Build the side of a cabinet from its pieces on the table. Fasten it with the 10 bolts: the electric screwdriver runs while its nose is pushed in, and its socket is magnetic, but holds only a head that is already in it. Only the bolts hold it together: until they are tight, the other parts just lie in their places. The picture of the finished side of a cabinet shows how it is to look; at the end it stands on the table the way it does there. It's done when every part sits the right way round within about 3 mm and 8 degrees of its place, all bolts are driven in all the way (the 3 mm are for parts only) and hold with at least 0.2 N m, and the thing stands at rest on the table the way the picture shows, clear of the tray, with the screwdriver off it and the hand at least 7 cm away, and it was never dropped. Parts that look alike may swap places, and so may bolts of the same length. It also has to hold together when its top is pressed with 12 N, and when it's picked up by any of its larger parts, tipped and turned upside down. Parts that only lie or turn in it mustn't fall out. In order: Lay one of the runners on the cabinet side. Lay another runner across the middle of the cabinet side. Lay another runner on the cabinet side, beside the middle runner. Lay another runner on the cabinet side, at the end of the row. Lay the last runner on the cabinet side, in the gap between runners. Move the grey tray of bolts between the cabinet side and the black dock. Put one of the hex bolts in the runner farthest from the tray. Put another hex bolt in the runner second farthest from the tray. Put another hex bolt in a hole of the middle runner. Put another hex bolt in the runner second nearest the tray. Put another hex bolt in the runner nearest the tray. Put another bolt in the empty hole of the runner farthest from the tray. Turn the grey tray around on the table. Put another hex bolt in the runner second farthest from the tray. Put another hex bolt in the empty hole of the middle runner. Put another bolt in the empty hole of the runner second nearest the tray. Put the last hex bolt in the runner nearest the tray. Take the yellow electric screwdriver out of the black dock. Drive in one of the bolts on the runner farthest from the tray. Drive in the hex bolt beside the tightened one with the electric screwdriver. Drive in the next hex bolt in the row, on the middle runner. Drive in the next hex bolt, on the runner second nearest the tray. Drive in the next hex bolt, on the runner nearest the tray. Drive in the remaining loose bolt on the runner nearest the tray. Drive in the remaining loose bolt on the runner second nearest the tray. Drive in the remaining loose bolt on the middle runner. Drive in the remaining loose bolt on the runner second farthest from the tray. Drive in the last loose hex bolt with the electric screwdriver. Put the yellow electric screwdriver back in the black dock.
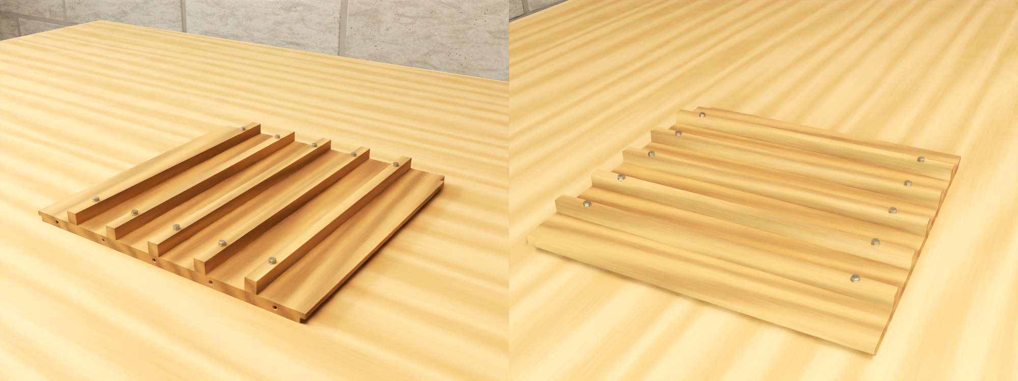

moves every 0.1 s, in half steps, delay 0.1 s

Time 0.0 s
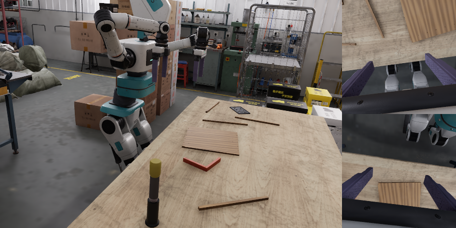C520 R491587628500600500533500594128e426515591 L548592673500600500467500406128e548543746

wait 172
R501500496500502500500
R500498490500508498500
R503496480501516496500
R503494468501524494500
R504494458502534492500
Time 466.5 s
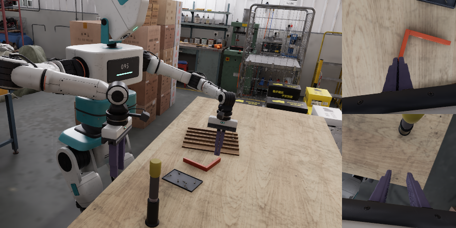C520 R466625452499600500477500403038e392546447 L568652549494599491403497525002e542586624

L556494579533496489500
L557492581533496489500
L557494581535496490500e504476482
L556494579535496492500
L554494578535498492500
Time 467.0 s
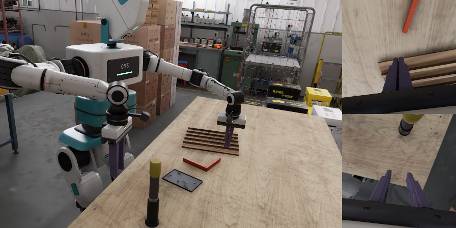C520 R466625452499600500477500403038e392546447 L583650571503597523402498520002e543580620

L550498577533498491500
L544502568529498490500
L534510555523498491500
L524520538516500493500
L516524520509500498500
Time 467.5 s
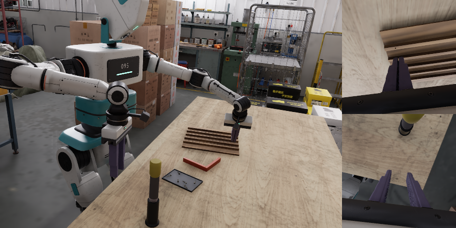C520 R466625452499600500477500403038e392546447 L595652589509587548402500518002e543579615

L506524508
L501518502
L500510500
hold
hold
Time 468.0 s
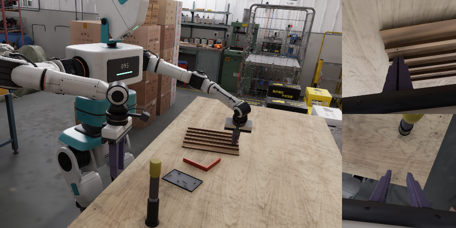C520 R466625452499600500477500403038e392546447 L596656591509586550402500518002e542581613

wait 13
L501500502
L504502511
L504504517
L502508519
L501510515
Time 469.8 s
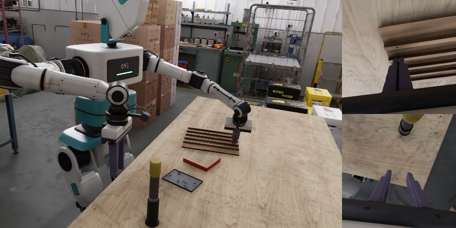C520 R466625452499600500477500403038e392546447 L597657593509586550402500518002e542581614

L501510506
L502508500
hold
hold
hold
hold
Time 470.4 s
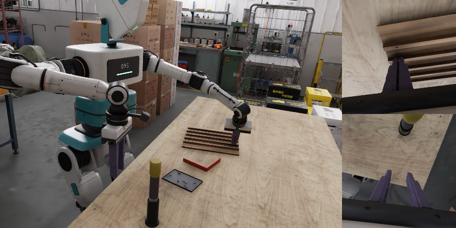C520 R466625452499600500477500403038e392546447 L597659594509586550402500518002e542582615

hold
hold
hold
hold
hold
hold
hold
hold
hold
L498502500
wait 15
L498500501
hold
hold
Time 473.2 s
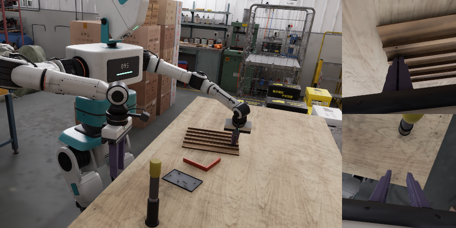C520 R466625452499600500477500403038e392546447 L596659594509586550402500518002e542582616

hold
hold
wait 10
L500504502
L500506502
L500506500
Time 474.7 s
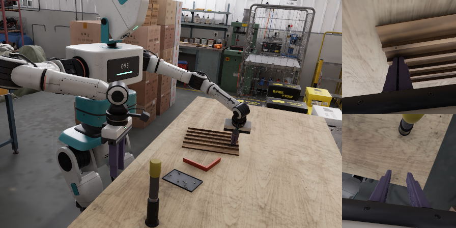C520 R466625452499600500477500403038e392546447 L596659595509586550402500518002e542583616

L500504500
hold
L500504500
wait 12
L500504498
L503504497
L503504495
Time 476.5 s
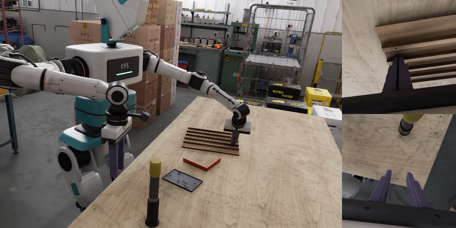C520 R466625452499600500477500403038e392546447 L596660595509586550402500518002e542583616

hold
hold
hold
hold
hold
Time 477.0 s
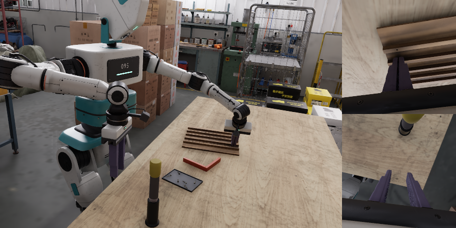C520 R466625452499600500477500403038e392546447 L597660594509586550402500518002e542583615

hold
hold
hold
hold
hold
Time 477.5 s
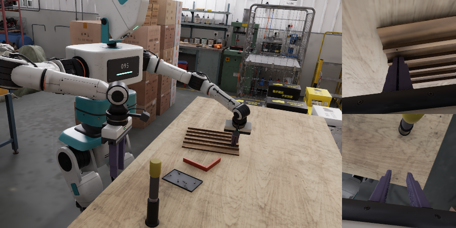C520 R466625452499600500477500403038e392546447 L597660594509586550402500518002e542583615

hold
hold
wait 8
L500502500
hold
hold
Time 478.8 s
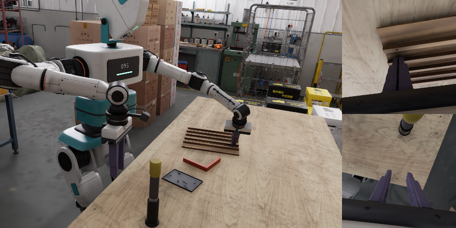C520 R466625452499600500477500403038e392546447 L597660594509586550402500518002e542583615

hold
hold
hold
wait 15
L500500500500500500514
L500500500500500500511
